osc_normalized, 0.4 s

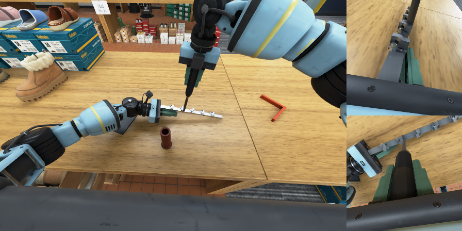R 566 -46 986, -1 10 -99, -17 -98 -10, 27. L 564 15 800, 7 -97 -24, -100 -7 -1, 2. Base. Camera 203 4 1258, 60 3 -80, 5 -100 0

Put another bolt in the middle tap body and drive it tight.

[0.000, 0.000, 0.000, 0.000, 0.000, 0.000, 1.00, 0.003, 0.026, 0.001, 0.000, 0.000, 0.000, 0.99, 0.000, 0.000, 0.000]
